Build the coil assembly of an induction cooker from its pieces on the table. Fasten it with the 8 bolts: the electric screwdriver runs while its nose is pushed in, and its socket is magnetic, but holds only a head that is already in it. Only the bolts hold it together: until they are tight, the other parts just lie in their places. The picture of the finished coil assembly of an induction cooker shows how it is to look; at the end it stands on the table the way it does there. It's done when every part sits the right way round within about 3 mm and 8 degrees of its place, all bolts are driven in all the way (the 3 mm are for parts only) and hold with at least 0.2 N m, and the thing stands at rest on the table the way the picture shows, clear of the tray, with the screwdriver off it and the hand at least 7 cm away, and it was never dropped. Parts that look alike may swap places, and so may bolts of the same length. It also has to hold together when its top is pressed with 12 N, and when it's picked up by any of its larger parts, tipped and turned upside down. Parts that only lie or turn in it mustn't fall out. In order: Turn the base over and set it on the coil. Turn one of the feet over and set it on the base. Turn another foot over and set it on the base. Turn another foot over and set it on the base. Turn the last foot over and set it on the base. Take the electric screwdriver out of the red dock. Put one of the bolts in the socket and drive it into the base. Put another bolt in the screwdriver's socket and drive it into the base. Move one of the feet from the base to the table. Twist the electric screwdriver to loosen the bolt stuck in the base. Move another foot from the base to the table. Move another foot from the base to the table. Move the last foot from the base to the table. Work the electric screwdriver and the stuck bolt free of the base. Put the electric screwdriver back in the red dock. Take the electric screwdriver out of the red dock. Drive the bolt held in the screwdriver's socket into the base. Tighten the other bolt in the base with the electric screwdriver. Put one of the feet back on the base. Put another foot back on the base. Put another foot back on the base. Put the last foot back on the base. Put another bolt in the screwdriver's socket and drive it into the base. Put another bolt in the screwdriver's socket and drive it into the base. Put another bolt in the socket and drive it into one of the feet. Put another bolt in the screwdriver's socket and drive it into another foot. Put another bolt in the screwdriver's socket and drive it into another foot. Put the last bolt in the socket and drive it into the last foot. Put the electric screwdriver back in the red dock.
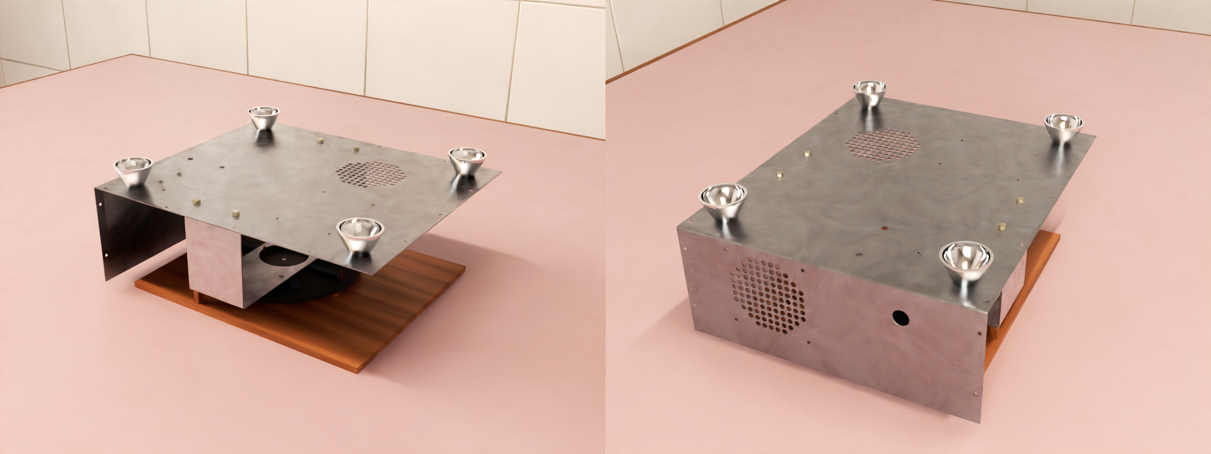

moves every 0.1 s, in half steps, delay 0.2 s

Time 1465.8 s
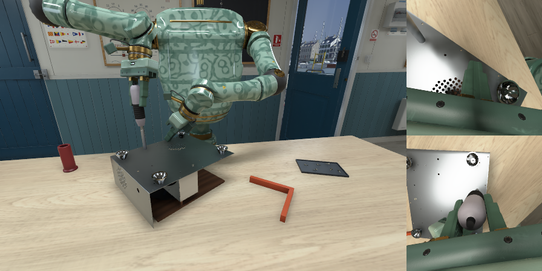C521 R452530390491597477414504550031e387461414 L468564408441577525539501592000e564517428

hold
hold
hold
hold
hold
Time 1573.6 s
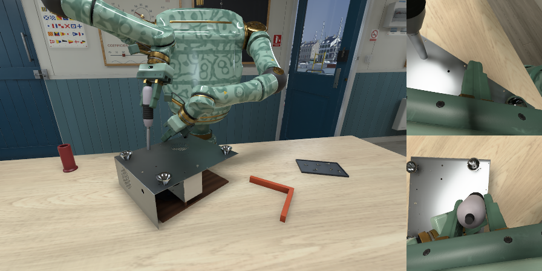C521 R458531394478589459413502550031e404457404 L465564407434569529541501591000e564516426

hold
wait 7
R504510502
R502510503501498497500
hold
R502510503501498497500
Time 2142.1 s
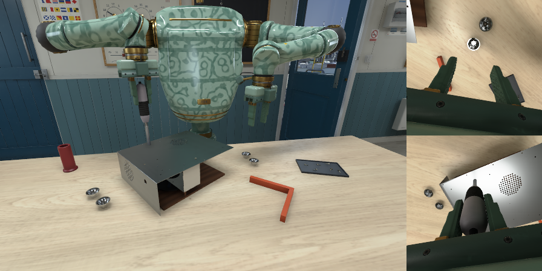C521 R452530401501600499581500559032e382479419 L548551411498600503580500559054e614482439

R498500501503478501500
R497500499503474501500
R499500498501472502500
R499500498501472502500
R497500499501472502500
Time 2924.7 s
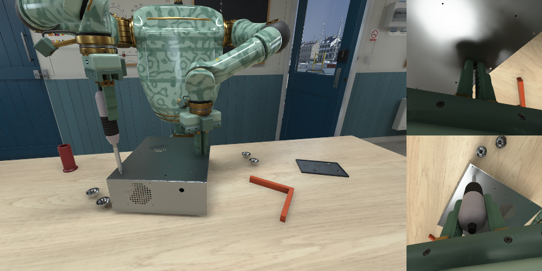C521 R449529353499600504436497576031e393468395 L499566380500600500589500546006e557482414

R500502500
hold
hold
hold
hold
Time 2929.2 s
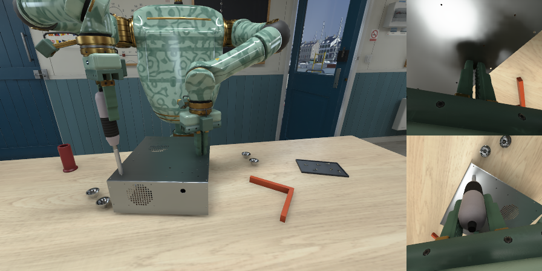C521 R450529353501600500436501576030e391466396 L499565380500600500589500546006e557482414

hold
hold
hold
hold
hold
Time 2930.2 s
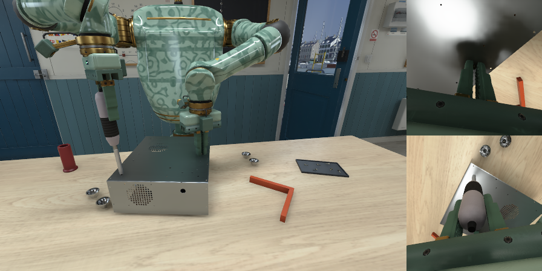C521 R450529353501600501436500576031e392466396 L499565380500600500589500546006e557482414

R498504504
hold
hold
hold
hold
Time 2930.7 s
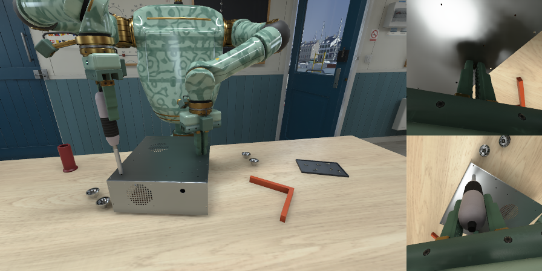C521 R450529353502600501436501576030e391466396 L499565380500600500589500546006e557482414

hold
hold
hold
hold
hold
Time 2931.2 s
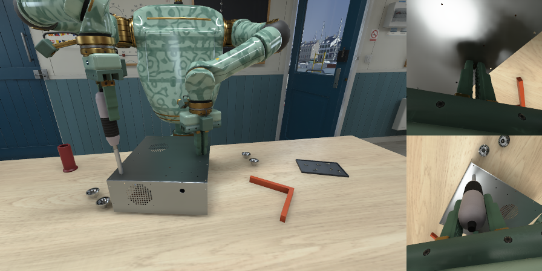C521 R450529353502600501436500577031e391467396 L499565380500600500589500546006e557482414

hold
hold
hold
hold
hold
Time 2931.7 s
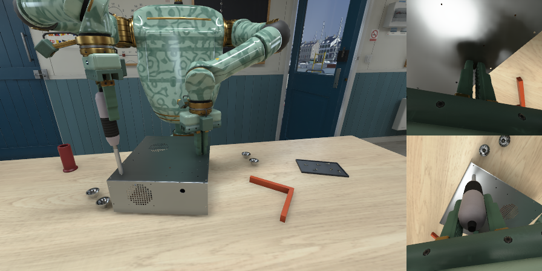C521 R450529353502600501436500577031e391467396 L499565380500600500589500546006e557482414

hold
hold
hold
hold
hold
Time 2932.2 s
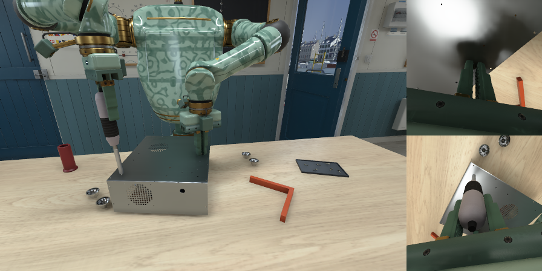C521 R450529353502600501436500577031e391466396 L499565380500600500589500546006e557482414

hold
hold
hold
hold
hold
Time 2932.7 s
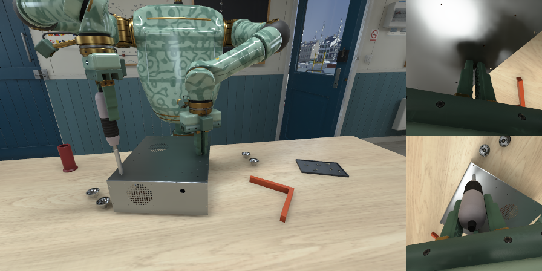C521 R450529353502600501436500576031e391467396 L499565380500600500589500546006e557482414

hold
hold
hold
hold
hold
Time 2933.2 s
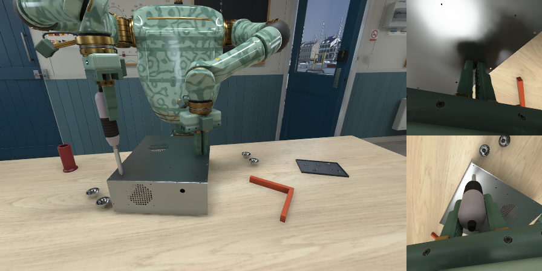C521 R450529353502600501436501577031e391467396 L499565380500600500589500546006e557482414

hold
hold
hold
hold
hold
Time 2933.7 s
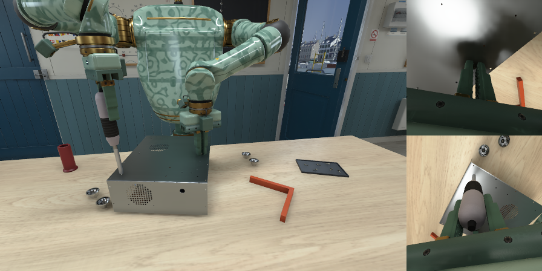C521 R450529353502600501436500576031e392466396 L499565380500600500589500546006e557482414

hold
hold
hold
hold
hold
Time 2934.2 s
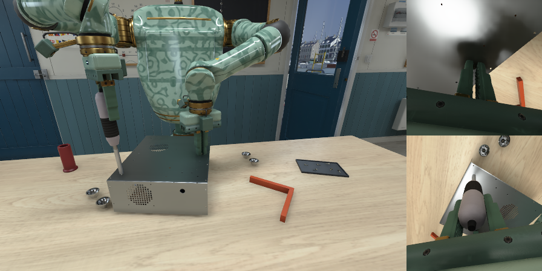C521 R450529353502600501436500577031e391466396 L499565380500600500589500546006e557482414

R499506503
R499504503
hold
R498506501
hold
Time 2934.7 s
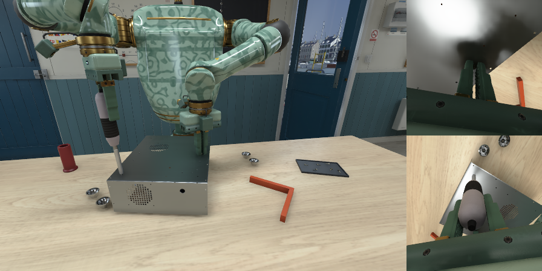C521 R450529353501600501435500576031e392466396 L499565380500600500589500546006e557482414

R498504504
hold
hold
hold
hold
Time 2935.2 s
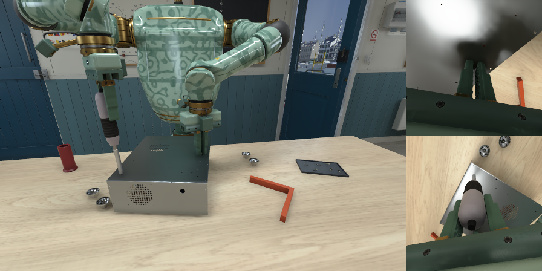C521 R450529353501600501435500576031e392466395 L499565380500600500589500546006e557482414

hold
hold
hold
hold
hold
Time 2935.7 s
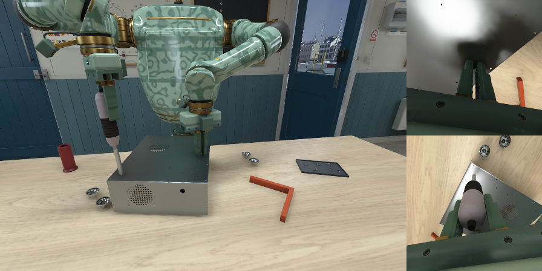C521 R450529353501600501435500576031e392466396 L499565380500600500589500546006e557482414

hold
hold
hold
hold
hold
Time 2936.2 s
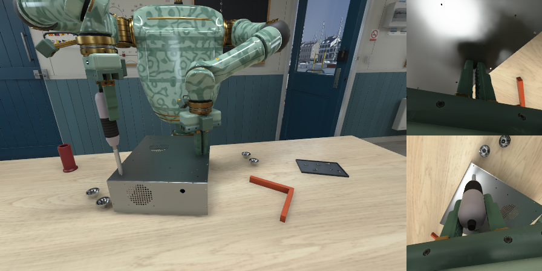C521 R450529353501600501436500576031e391466396 L499565380500600500589500546006e557482414

hold
hold
hold
hold
hold
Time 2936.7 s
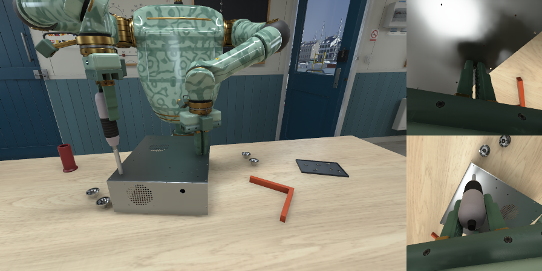C521 R450529353501600501436500576031e392466396 L499565380500600500589500546006e557482414

hold
hold
hold
hold
hold
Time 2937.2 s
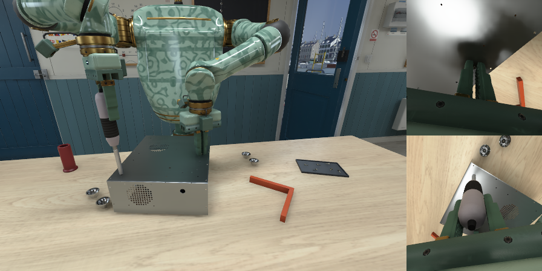C521 R450529353501600501436500576031e391466396 L499565380500600500589500546006e557482414

hold
hold
hold
R498504504
hold
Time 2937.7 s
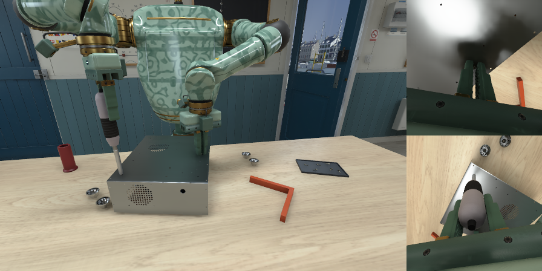C521 R450529353502600500436501576031e391466396 L499565380500600500589500546006e557482414

hold
hold
hold
hold
hold
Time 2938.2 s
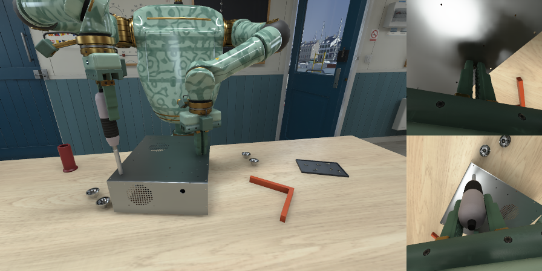C521 R450529353501600500436501576031e391466396 L499565380500600500589500546006e557482414

hold
hold
hold
hold
hold
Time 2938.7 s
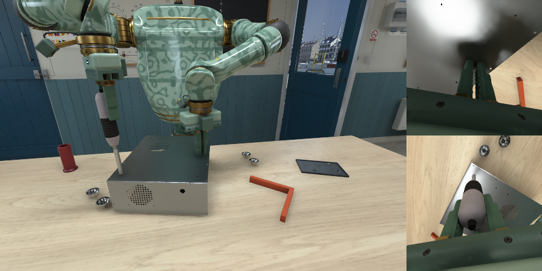C521 R450529353501600501436500576031e392466396 L499565380500600500589500546006e557482414

R499506503
hold
R497504502
hold
hold
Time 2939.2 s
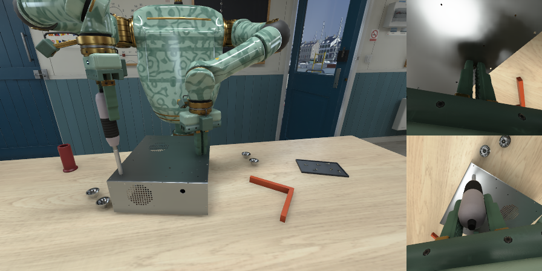C521 R450529353501600500435500576031e392466395 L499565380500600500589500546006e557482414

hold
hold
hold
hold
hold
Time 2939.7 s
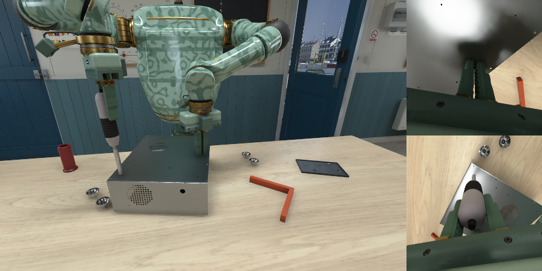C521 R450529353501600500436500576030e392466396 L499565380500600500589500546005e557482414

hold
hold
hold
hold
hold
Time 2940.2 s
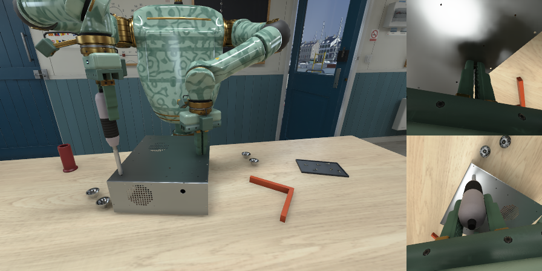C521 R450529353501600500435501576031e391466396 L499565380500600500589500546005e557482414

R499506503
hold
hold
R498504504
hold
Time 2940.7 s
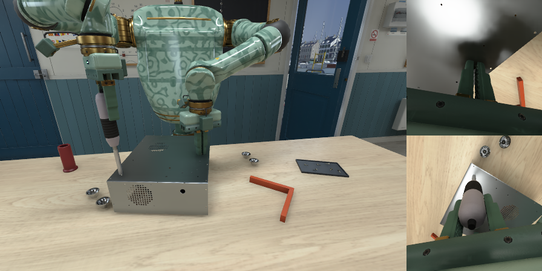C521 R450529353500600500435500576031e392466395 L499565380500600500589500546005e557482414

hold
R497506502
hold
R498504501
R499504498
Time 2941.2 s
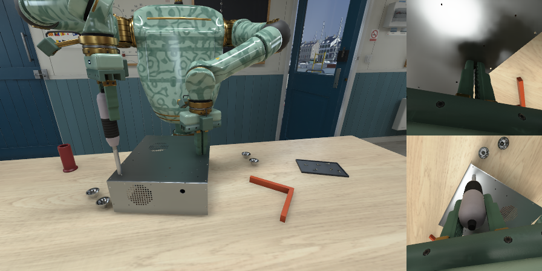C521 R450529353497600503435496576030e394466395 L499565380500600500589501546005e557482414

hold
hold
R499504503
R498502501
L500508500
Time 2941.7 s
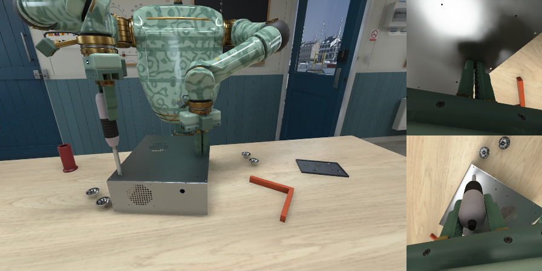C521 R450529353498600500435499576031e393466395 L499565380500600499588501547005e557482414

R497500502
R497500502
R497498502 L500510500
hold
R497498499
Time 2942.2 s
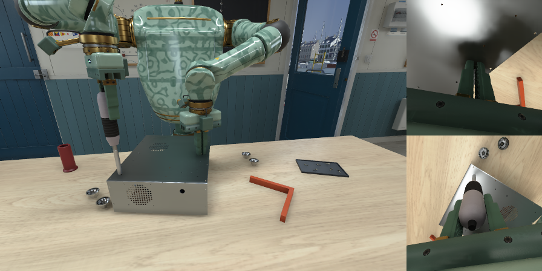C521 R450528353498600500435499576031e392465395 L499565380500600500589500546005e557482414

hold
hold
hold
hold
hold
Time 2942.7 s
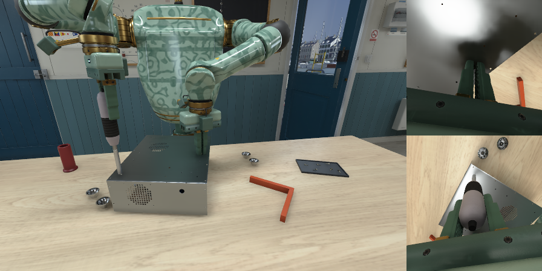C521 R450528353498600501435498576031e393465395 L499565380500600500589500546005e557482414

R499500498
hold
hold
hold
hold
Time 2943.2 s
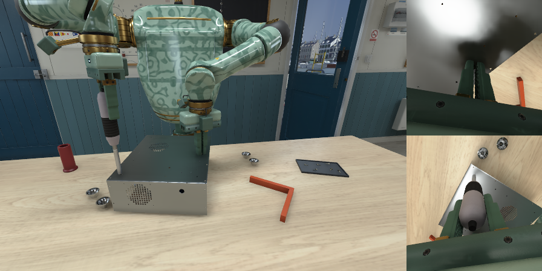C521 R450528353498600501435498576031e393465395 L499565380500600500589500546005e557482414

hold
hold
hold
hold
hold
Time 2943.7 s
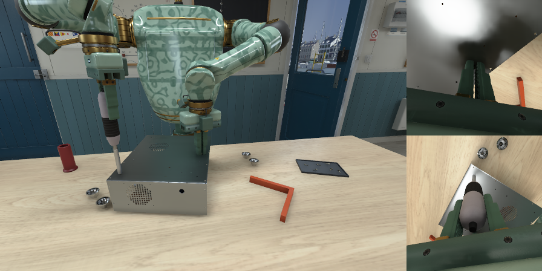C521 R450528353498600501435498576031e393465395 L499565380500600500589500546005e557482414

hold
hold
hold
hold
hold
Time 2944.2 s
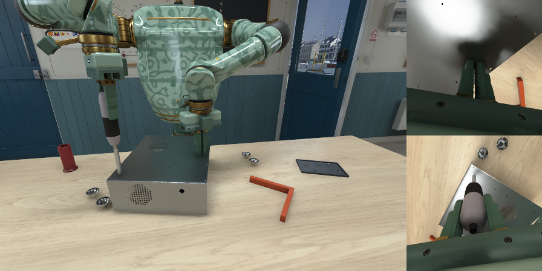C521 R450528353498600501435498576031e393465395 L499565380500600500589500546005e557482414

hold
hold
hold
hold
hold
